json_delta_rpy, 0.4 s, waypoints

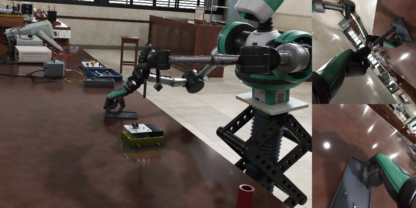R 614 -307 -2, 5 4 -100, 91 -42 3, 0, tips 17 40 106, 19 53 107, 7 44 68, -10 40 61, -21 40 55. L 595 -126 275, 64 -76 -10, 76 63 14, 0, tips 35 -64 103, 20 -39 66, 5 -38 66, -9 -34 62, -22 -33 59. Base. Camera 1105 1400 540, -37 -89 -26, -93 36 8

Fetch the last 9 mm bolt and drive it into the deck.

{"right": {"position": {"x": 0.1, "y": 0.0, "z": 7.8}, "thumb": {"thumb_x": 0.2, "thumb_y": 1.6, "thumb_z": -0.7}, "index": {"index_x": 0.3, "index_y": -1.9, "index_z": -0.7}, "middle": {"middle_x": 0.0, "middle_y": 0.0, "middle_z": -2.2}, "ring": {"ring_x": -1.0, "ring_y": 1.5, "ring_z": -1.4}, "little": {"little_x": 0.1, "little_y": 0.5, "little_z": -1.4}}, "left": {"position": {"x": -0.1, "y": -0.1, "z": 0.4}, "rotation": {"roll": 0.3, "pitch": 0.3, "yaw": 0.0}, "thumb": {"thumb_x": -0.4, "thumb_y": -1.0, "thumb_z": -0.6}, "index": {"index_x": 1.0, "index_y": -6.0, "index_z": -7.0}, "middle": {"middle_x": -0.1, "middle_y": -7.2, "middle_z": -6.9}, "ring": {"ring_x": -0.7, "ring_y": -7.0, "ring_z": -7.0}, "little": {"little_x": 0.2, "little_y": -7.9, "little_z": -9.2}}, "base": {"forward": -0.1, "left": 0.0, "turn_left": 0.0}}
